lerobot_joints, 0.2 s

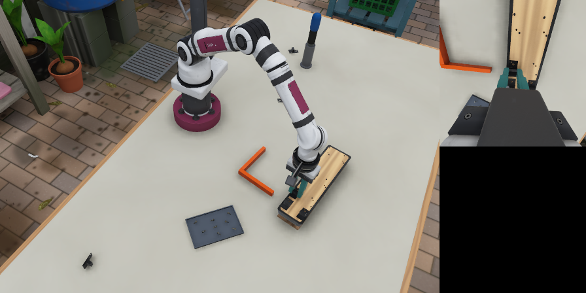R joints 21 49 82 -15 58 -117, 444 -170 822, 0 1 -100, 99 -17 0, 17. Camera 539 -804 1764, -31 55 -78, 87 49 1
{"j1.pos": 21.1, "j2.pos": 48.6, "j3.pos": 82.3, "j4.pos": -15.0, "j5.pos": 57.6, "j6.pos": -117.0, "grip.pos": 21}

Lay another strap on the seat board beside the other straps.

{"j1.pos": 21.1, "j2.pos": 48.9, "j3.pos": 82.3, "j4.pos": -14.9, "j5.pos": 57.3, "j6.pos": -117.0, "grip.pos": 34}
